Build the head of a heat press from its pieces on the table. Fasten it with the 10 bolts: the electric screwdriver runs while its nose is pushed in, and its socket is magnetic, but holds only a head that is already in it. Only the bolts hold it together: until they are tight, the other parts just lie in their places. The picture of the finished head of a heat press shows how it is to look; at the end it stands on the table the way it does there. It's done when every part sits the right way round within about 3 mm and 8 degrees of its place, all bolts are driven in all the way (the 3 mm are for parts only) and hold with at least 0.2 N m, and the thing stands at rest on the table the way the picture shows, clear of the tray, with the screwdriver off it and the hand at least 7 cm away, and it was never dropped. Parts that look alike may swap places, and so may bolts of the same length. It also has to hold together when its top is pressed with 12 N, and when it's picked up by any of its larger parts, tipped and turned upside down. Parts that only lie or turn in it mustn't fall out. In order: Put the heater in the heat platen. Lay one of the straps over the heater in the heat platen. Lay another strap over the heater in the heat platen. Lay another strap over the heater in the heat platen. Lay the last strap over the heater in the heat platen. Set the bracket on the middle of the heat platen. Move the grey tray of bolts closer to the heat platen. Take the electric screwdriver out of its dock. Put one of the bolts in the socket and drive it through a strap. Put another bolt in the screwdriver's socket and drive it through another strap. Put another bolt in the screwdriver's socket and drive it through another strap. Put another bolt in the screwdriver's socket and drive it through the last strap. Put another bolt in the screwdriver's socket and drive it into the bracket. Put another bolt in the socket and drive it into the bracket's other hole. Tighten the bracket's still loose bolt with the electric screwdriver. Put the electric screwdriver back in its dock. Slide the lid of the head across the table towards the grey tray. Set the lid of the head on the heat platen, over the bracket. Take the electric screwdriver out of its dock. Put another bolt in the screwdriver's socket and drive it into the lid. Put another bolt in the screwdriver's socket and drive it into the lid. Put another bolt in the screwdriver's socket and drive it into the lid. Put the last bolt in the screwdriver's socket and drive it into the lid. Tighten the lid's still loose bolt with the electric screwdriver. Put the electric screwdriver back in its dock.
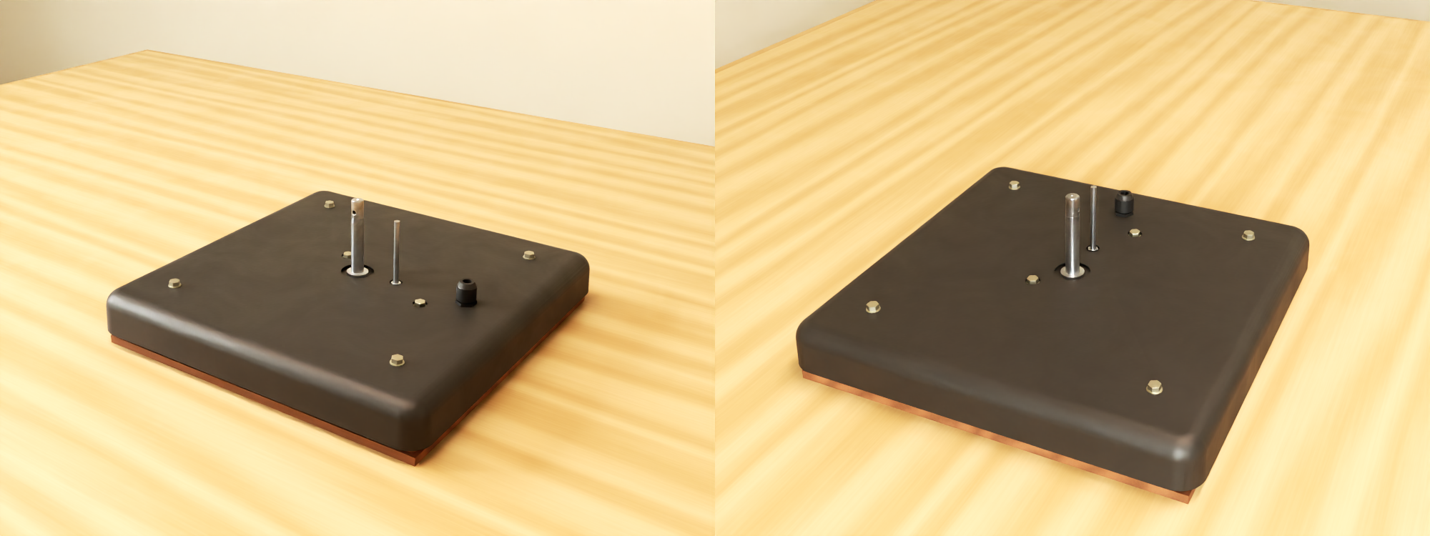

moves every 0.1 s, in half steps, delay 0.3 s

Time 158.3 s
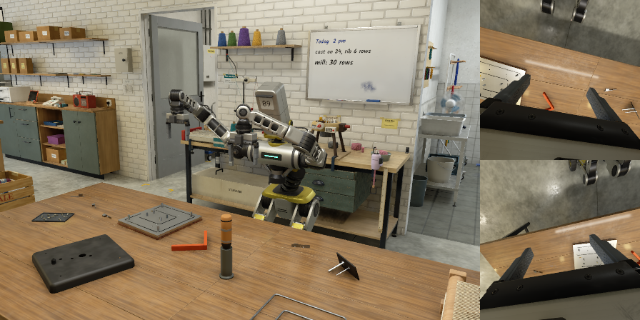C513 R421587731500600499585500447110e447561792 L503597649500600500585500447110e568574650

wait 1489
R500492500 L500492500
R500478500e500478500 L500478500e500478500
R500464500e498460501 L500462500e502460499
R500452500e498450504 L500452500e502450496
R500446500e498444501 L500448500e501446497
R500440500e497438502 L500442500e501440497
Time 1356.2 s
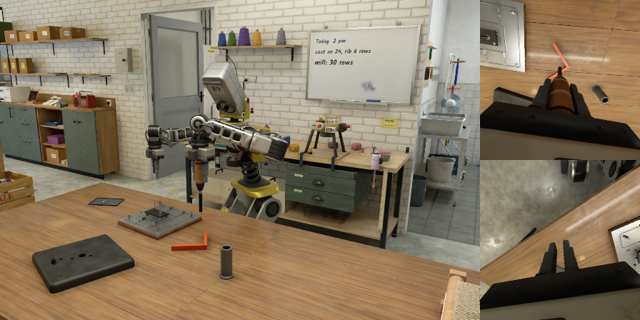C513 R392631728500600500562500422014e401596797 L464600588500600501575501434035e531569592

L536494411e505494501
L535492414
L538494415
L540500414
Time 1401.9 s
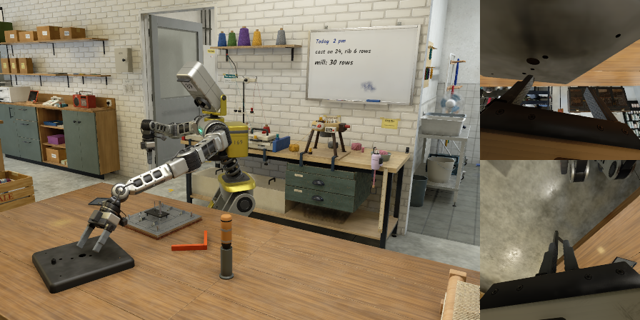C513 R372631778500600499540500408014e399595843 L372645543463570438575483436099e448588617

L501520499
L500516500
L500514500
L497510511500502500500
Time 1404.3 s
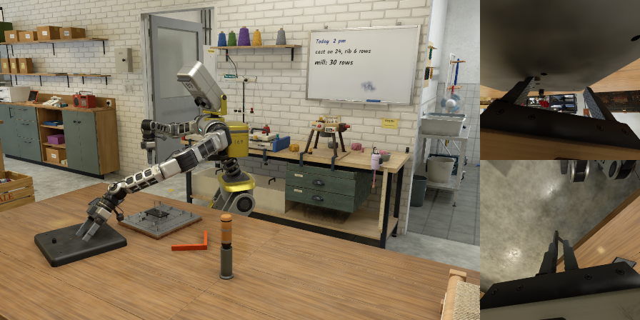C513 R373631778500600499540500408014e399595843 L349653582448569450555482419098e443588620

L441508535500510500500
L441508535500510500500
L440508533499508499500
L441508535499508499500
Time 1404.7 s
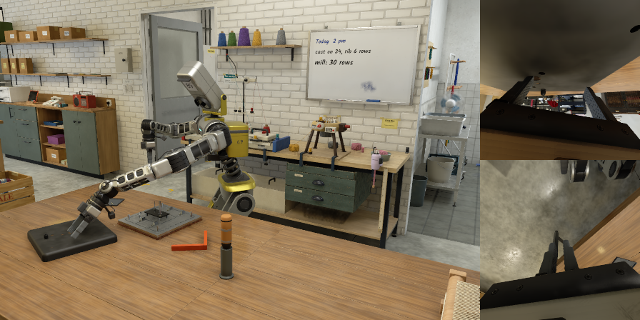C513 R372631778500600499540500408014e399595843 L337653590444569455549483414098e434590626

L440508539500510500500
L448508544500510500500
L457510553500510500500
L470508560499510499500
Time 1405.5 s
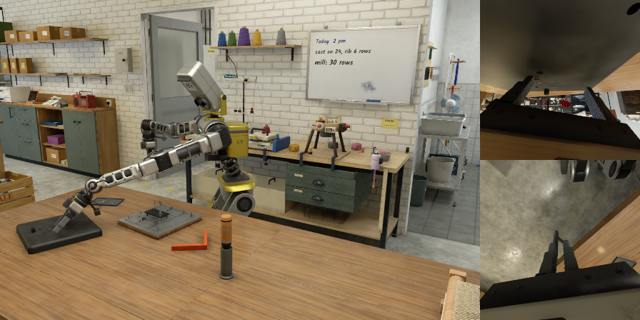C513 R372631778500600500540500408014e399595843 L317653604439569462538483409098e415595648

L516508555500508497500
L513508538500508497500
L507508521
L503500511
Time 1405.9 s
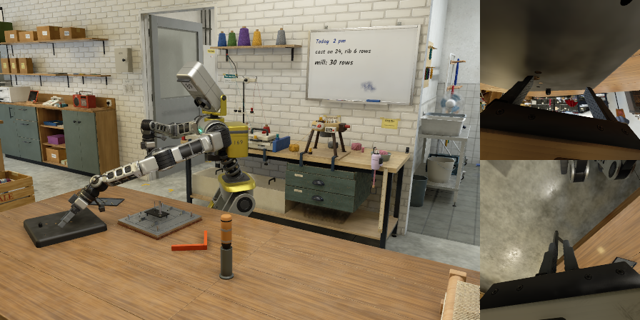C513 R372631778500600499540500408014e399595843 L317653617436568465533483407098e420591639

L503488508
L500472508
L497456506
L500458500
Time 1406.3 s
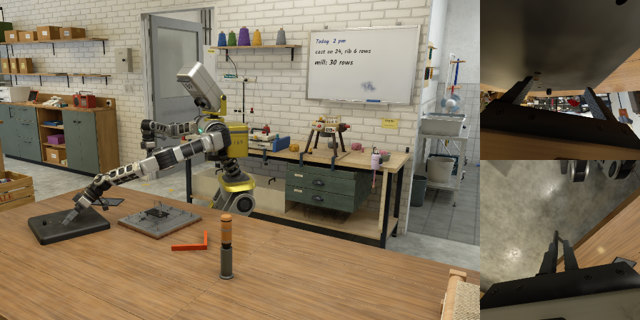C513 R372631778500600500540500408014e399595843 L319653620436569466531483406099e422590637

L501468499
L500482500
L500492500
hold
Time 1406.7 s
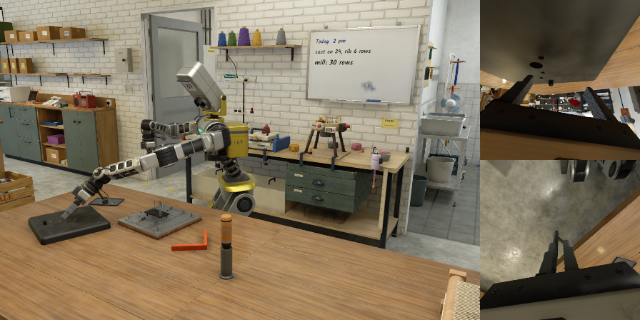C513 R372631778500600499540500408014e399595843 L319647622436569467530483406099e423586635

hold
hold
hold
hold
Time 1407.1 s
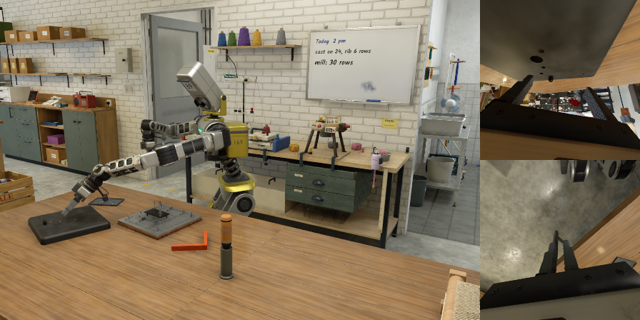C513 R372631778500600499540500408014e399595843 L319643621436569467530483406099e424585634

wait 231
L501494501500500500503
L506478503501500499500e504482493
L520470511503502497476
L548476528506504497500
L571484542508506497460
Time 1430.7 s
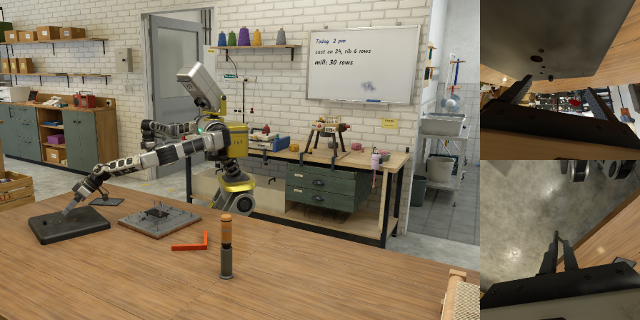C513 R372631778500600499540500408014e399595843 L319642621436569467530483406102e424585634

L578482549510506496500e560478453
L578480551511508494478
L580482550511508494500
L580484550511508494480
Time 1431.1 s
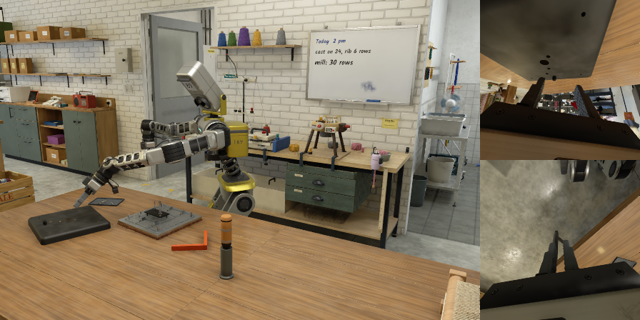C513 R372631778500600499540500408014e399595843 L331637628436572473526487404058e432580626

L580486553510508496500e553488474
L583486553510506496485
L584486551511506494500
L581486551511508494500
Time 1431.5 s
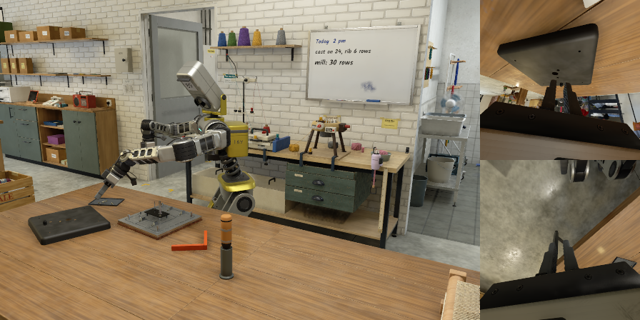C513 R372631778500600499540500408014e399595843 L349633640438576482520494402015e445577618

L577486550511508494500
L568490544510506496500
L548494533507504499500
L530496521504502499500
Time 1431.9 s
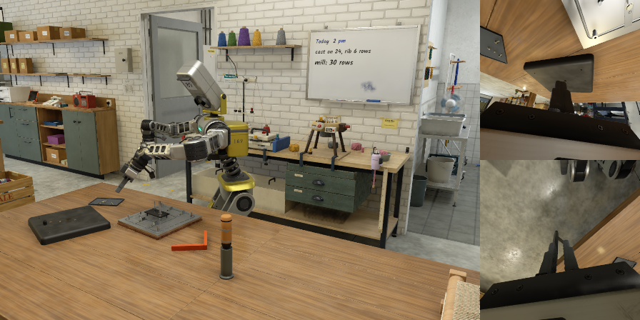C513 R372631778500600499540500408014e400594843 L367629651440579492514501401000e456575613

L511498508503502497500
L501500501
L500500500500500500500
hold
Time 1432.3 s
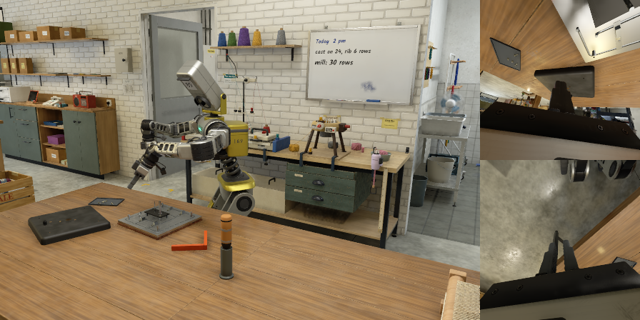C513 R372631778500600499540500408014e400594843 L377628657441580497512505401000e463575612

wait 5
B500500499
R501500504500502500500 L496500504500502500500 B497500491
R506500517500504500500 L487500516500504500500 B492500478
R512500531500508500500 L477498530500508500500 B487500464
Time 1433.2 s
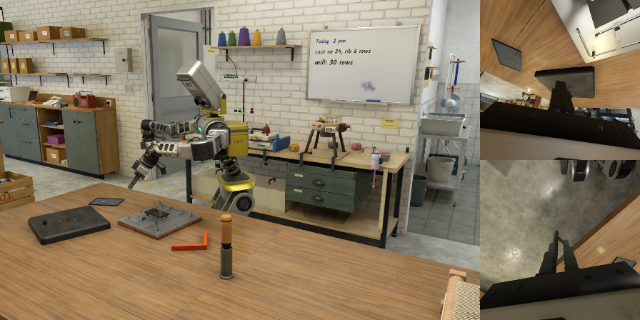C513 R372631778500600499540500408014e400594843 L377628657441581497512505401000e463575612

R516500539500510500500 L473498541500510500500 B482501452
R520500538500510500500 L473500543500510500500 B478501441
R521498535500510500500 L479500539500510500500 B476502434
R517500527500508500500 L486498534500508500500 B475502430
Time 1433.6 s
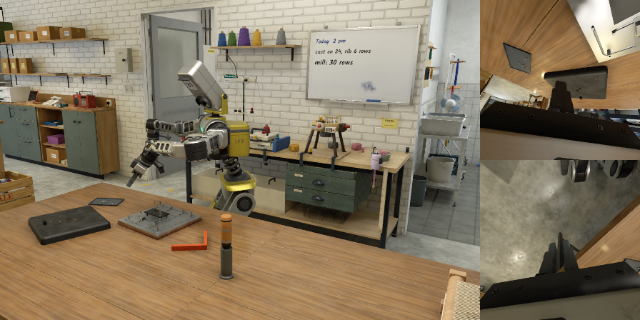C513 R379631789500600500531500405014e412593851 L372628668441581503502505400000e454575615

R513500517500506500500 L492500523500506500500 B475502429
R507498508 L497500514 B476501431
R500500500 L499500502 B477501436
R492500492500498500500 L501500487500498500500 B480501444
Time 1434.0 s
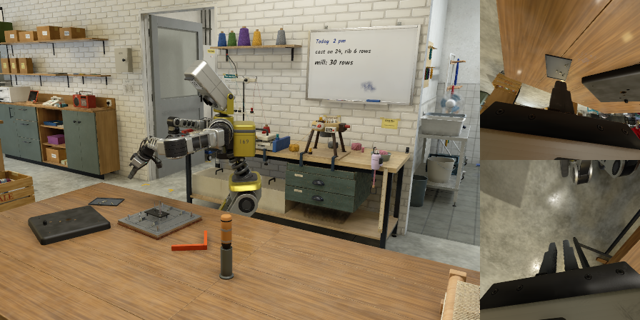C513 R402631812500600500508500400014e454589868 L366628696444581517479505402000e432576628

R484500486500494500500 L503500474500496500500 B484501455
R475500479500492500500 L503500463500492500500 B488501467
R470500475500490500500 L504502456500490500500 B493500481
R466500472500490500500 L505502448500490500500 B501500494
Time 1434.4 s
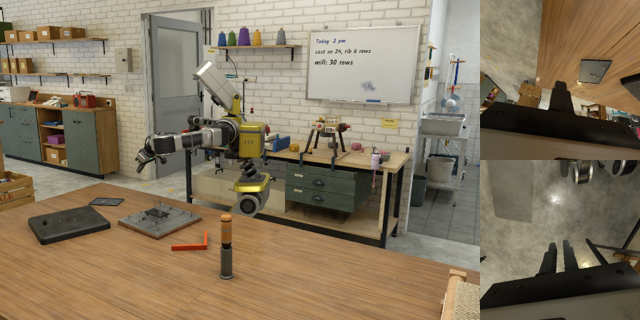C513 R433631830499600500484499401014e490589871 L370628726449581529456505410000e420576641

R465502475500490498500 L504502450500490500500 B514500500
R474502481500492498500 L503502464500492500500 B529500501
R484502492500496500500 L500502484500494500500 B542500500
R492502498500498500500 L500502494 B549500500
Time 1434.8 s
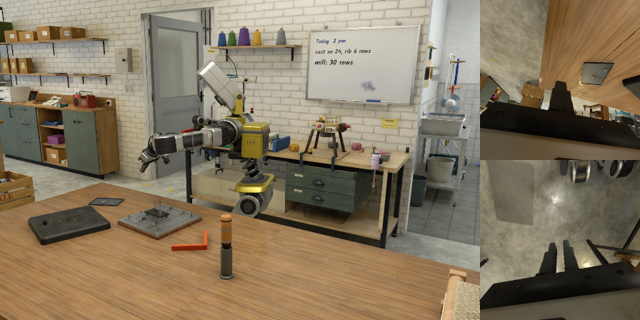C513 R435631828499600499484499401014e493593869 L374628724449581529456505410000e422576639

B549500500
B542500500
B530500500
B514500500
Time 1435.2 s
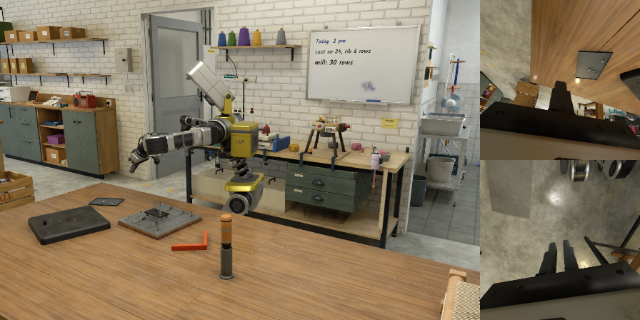C513 R415631830500600500488500401014e471594872 L358628723447581527460505408000e410576640

R502498499 B502500503
R498498493500498502500 L504496491500498500500 B499500511
R486498488500496500500 L503498478500496500500 B502500521
R479500484500494500500 L504502470500494500500 B505500530
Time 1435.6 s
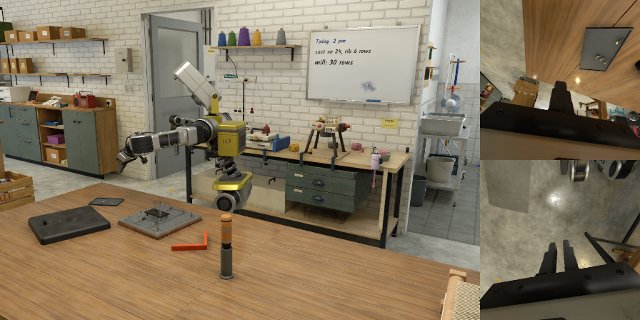C513 R401631834500600499489499401014e458595876 L344628727448581527460505408000e397576644

R479500479500492500500 L507502467500492500500 B507500538
R481500479500492500500 L510500468500492500500 B509500546
R480500478500492500500 L511500468500492500500 B510500554
R483500478502492501500 L512500470500494500500 B510501561
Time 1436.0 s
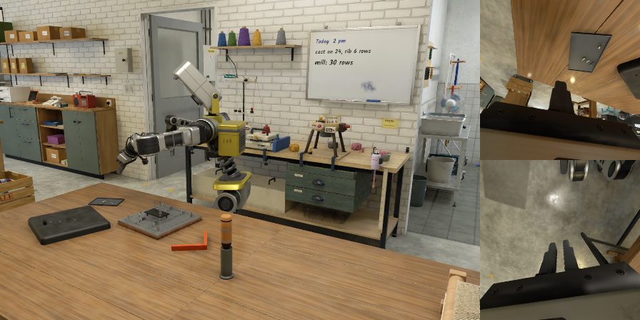C513 R394631827500600499497499400014e446595873 L347628716445581522469505405000e406576638

R487500479502494501500 L512500473500494500500 B511501566
R489500481500496500500 L514502478500494500500 B512501570
R490500485500496500500 L511502485500496500500 B512501574
R494500487500496500500 L509500487500496500500 B513501577
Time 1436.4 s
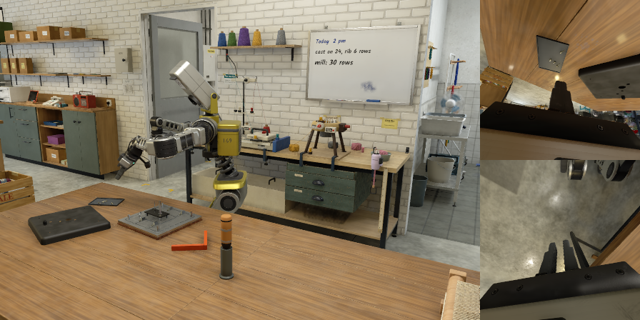C513 R377631812500600499517499401014e417597864 L352628693442581511487505401000e428576626

R497500488500496500500 L510498487500496500500 B513501579
R496500492 L506500492 B513501580
B513501579
B513501577
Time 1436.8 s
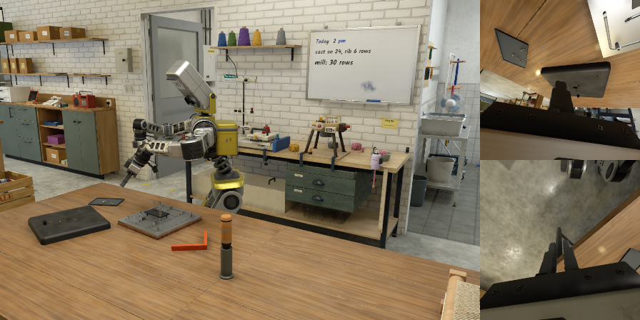C513 R358631782500600500545500411014e385597845 L368628661441581494517505402000e456576619

R501500504 L497500503 B512501574
R501500509 L494500505 B511500570
R500500512498502501500 L490500506500502500500 B511500565
R499500514498504501500 L484500509500504500500 B510501560
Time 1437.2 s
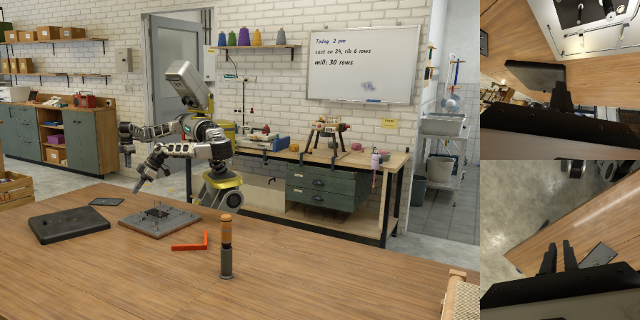C513 R347631752500600500566500425014e358597820 L388628638445581479541505409000e484576620

R498500514500506500500 L481500507500506500500 B509501553
R499500518500506500500 L479498507500506500500 B507500546
R496500523500506500500 L474498510500506500500e474494489 B506500538
R494500525500506500500 L470500511500506500500 B505500529
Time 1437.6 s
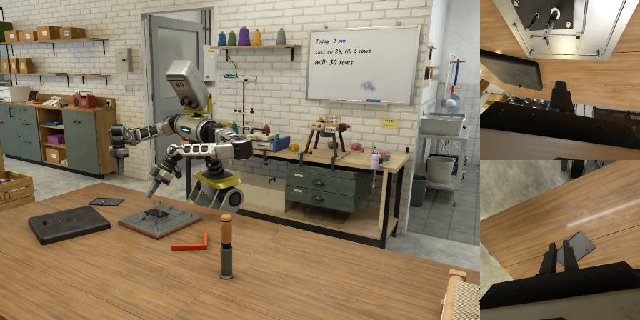C513 R344631730500600499579500439014e342597799 L406628625449581469557505418000e503576625

R494500527500508500500 L469502508500506500500 B504500520
R494500529500508500500 L468500510500508500500 B502500511
R493500531500508500500 L466498512500508500500
R495500526500506500500 L470500511500506500500
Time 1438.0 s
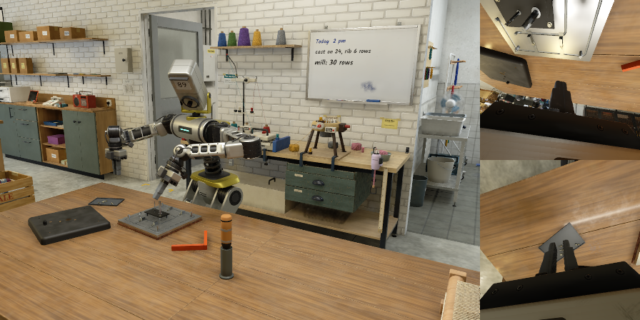C513 R344631719500600500583500445014e335596788 L413628620452581466563505423000e510575627

R497500518500504500500 L479500508500504500500
R498500509 L491500505500504500500
R499500504500502500500
L498500501
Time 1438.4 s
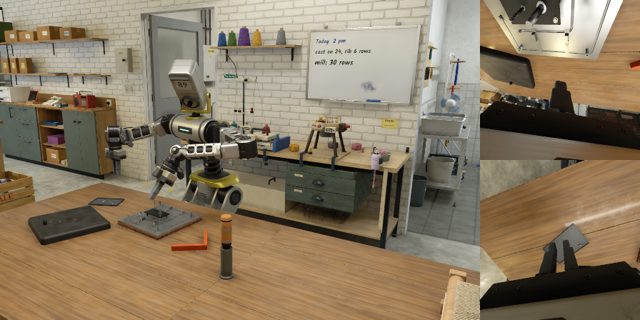C513 R343631723500600500581500442014e334595792 L408628620451581467561505421000e505576625

hold
hold
hold
hold
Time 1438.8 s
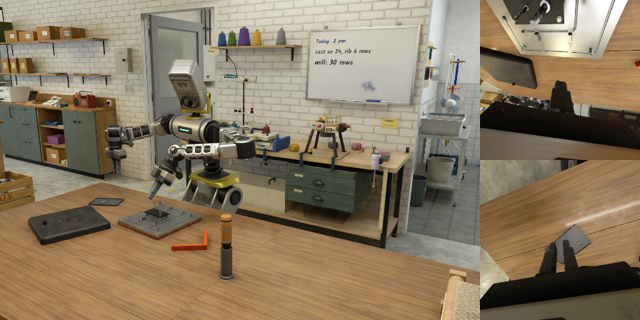C513 R342631724500600499580500440014e334594794 L406628621450581468559505419000e504576625

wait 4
R500506500 L500506500
R500516500e500516500 L500516500e500516500
R500526500e500528500 L500526500e500528500
R500522500 L500522500
R500510500 L500510500
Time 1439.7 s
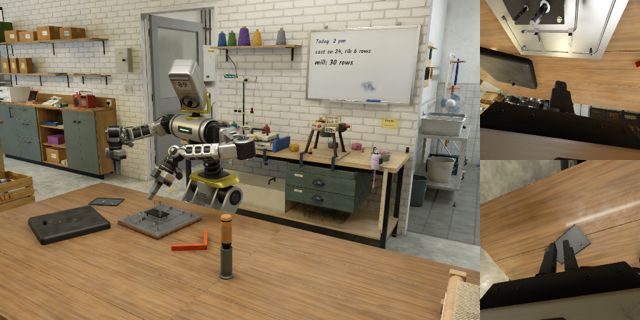C513 R342632724500600499580500440014e334595794 L406629621450581468559505419000e504576625

hold
hold
hold
hold
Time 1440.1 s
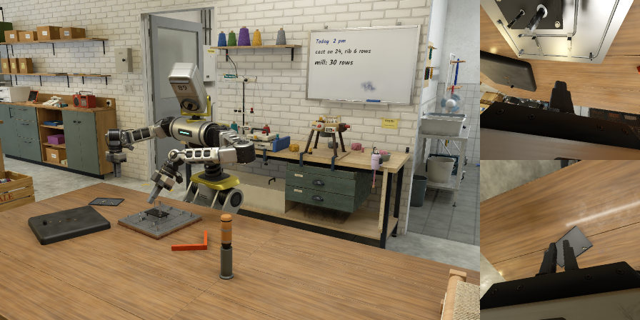C513 R342635724500600499580500440014e335598794 L406633621450581468559505419000e504580625

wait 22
R500500500500500500503
R493502491499502502500 L491502496
R483506476495502504493 L475506493
R466512456490504507500 L454512486
R451516437485508513500 L436516481
R439516426482508516500 L423518478
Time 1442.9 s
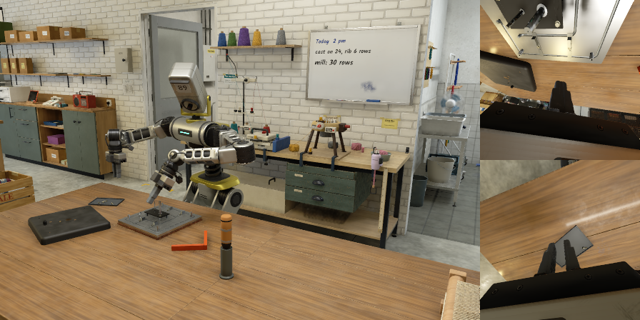C513 R342636724499600499580500440017e335599794 L405633621450581468559505420000e503580625

R434514421482508516500 L416518476
R433514419480510516500 L414520477e417508495
R433516419480510516490e501510460 L414522477
R434518421480508516500 L414520475
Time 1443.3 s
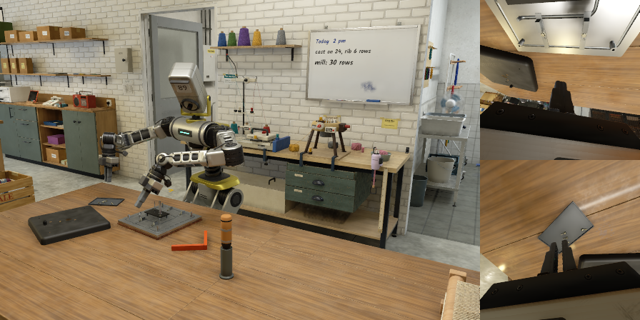C513 R332639711491599489577500436010e334601787 L392636617450581468559505420000e490582622

R436518421480508516500 L416520476
R438522420480510516500 L416524476
R436518421478510519500 L414524475
R436514423480510516500 L416522476
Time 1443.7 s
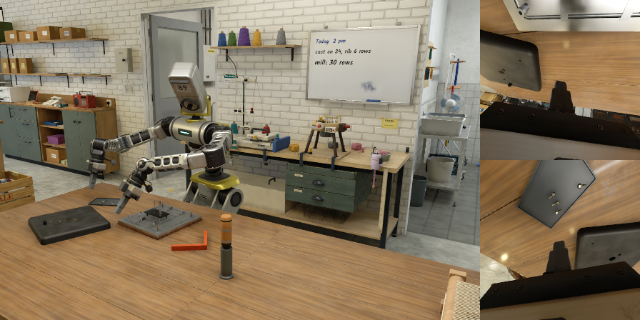C513 R317642693478595476572499431000e334604777 L373641612450581468559505420000e471584622

R437510426482508516500 L422518481
R449510438483506513500 L437514483
R465510456486506510500 L454510486
R478504475491504507500 L474506491
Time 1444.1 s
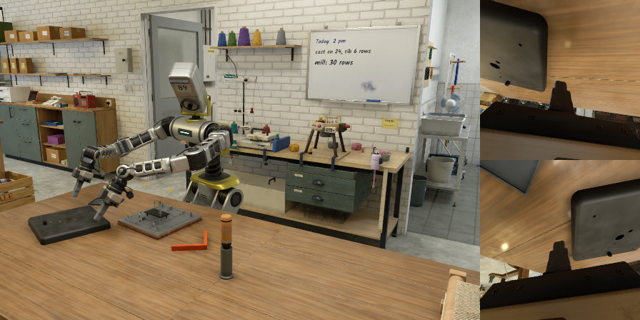C513 R303646676465587465567497426000e337607765 L354646606450581469559505419000e452588627

R491500490 L489502497
L498498499
R500500500
hold
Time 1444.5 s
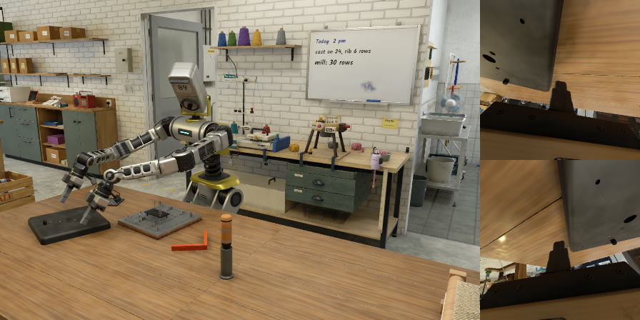C513 R294648666458581459565495424000e339608757 L343649603450581469559505420000e441591634

hold
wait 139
R499504498 L500506500
R499516498 L500516500
R501526498 L499524502500502500500
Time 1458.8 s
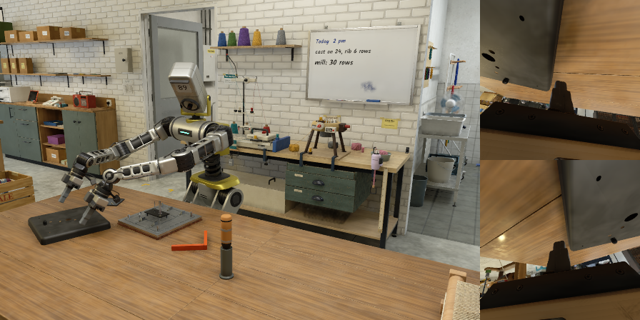C513 R294648666457581459564495424000e339608757 L343648603450581468559505419000e440591634

R503530497 L497530503
R503532497 L497534503
R501536498e503506497 L499534502
R501532498 L497530505
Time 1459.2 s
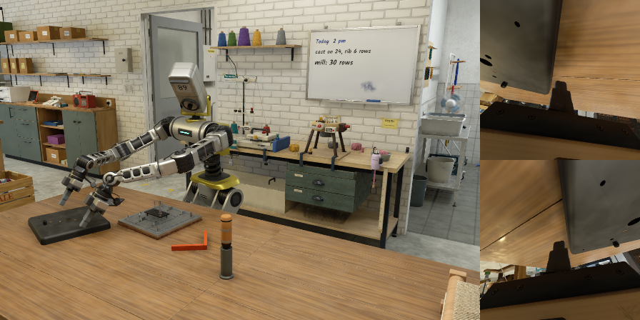C513 R294652665458581459565495424000e340609757 L343652603450581469558505419000e440592634

R503522497 L497522505e490504509
R507514494 L495512506
R508508491 L493506506
R508506491 L494506508
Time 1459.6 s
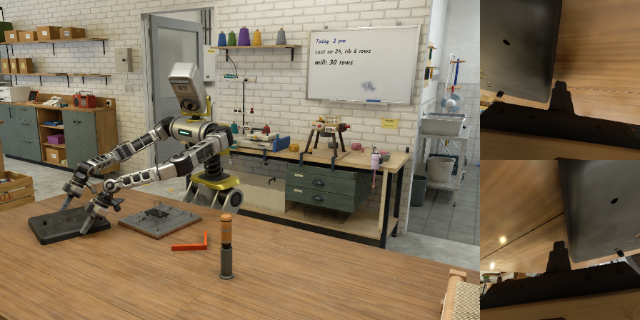C513 R295659665457581459564495424000e341611756 L342659604450581469558505419000e438596637

R504500493 L494500508
R505500494 L495500510
R506498492 L495500510
R507498490 L491500513
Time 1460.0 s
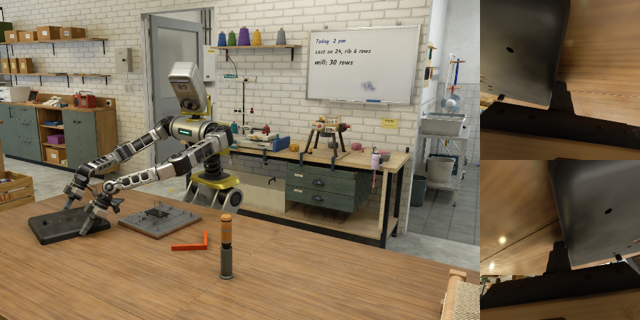C513 R296661663458581459565495424000e342611754 L341661606450581469558505419000e436596638

R511498487 L490500515
R510498485 L488500518
hold
hold
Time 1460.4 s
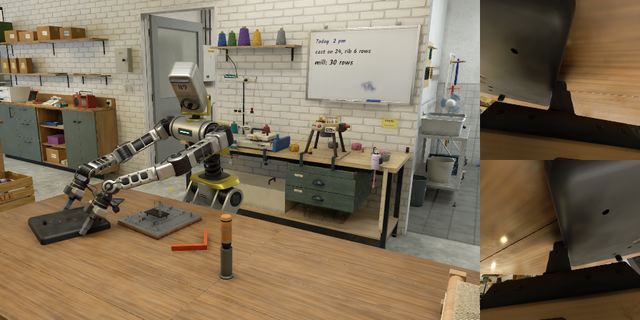C513 R296661663457581460564496423000e342611753 L341661606451581467559504420000e436596639

hold
hold
hold
hold
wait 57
